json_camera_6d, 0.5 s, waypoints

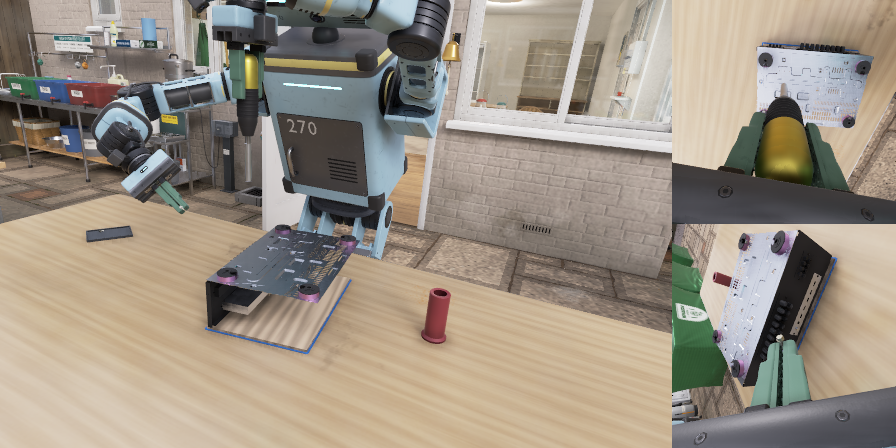R -333 -38 916, 71 69 -15, -70 70 -15, 2. L -148 -222 711, -6 94 34, 43 -28 86, 36. Base. Camera 480, 5 -94 -35
{"right": {"position": [-0.333, -0.038, 0.916], "rotation": [-0.002, -0.209, -0.978, -0.703, 0.696, -0.148], "gripper": 0.002}, "left": {"position": [-0.148, -0.222, 0.711], "rotation": [-0.900, -0.196, 0.389, 0.432, -0.283, 0.857], "gripper": 0.036}, "base": [0.000, 0.000, 0.000]}

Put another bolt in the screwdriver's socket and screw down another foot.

{"right": {"position": [-0.284, -0.040, 0.874], "rotation": [0.130, -0.518, -0.845, -0.604, 0.635, -0.482], "gripper": 0.000}, "left": {"position": [-0.167, -0.230, 0.726], "rotation": [-0.889, -0.202, 0.411, 0.454, -0.280, 0.846], "gripper": 0.000}, "base": [0.000, 0.000, 0.000]}
